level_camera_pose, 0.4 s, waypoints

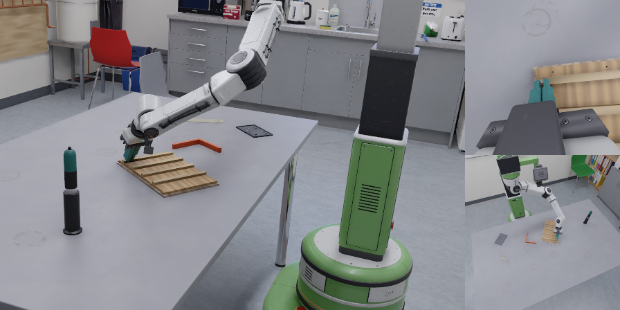R -305 640 1706, -35 85 40, 76 0 66, 6. Base. Camera 682, 2 34 94, 100 -7 0
R424660676465585540576500566006 B500500500

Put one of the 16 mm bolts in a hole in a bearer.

R424661677465585540576500566003 B500499500
